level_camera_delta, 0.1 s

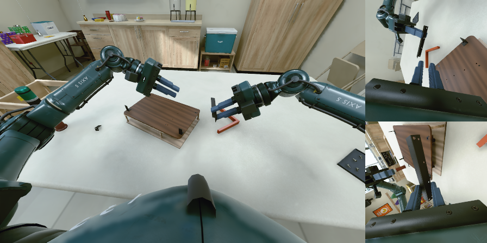R 118 277 321, -82 57 9, 55 82 -15, 24. L -29 232 385, 87 49 -7, -49 87 -5, 14. Base. Head 6 45. Camera 437, 0 71 71, 100 0 0

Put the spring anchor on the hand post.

R460485501507497516476 L522498482506506486500 B500500500 E501501
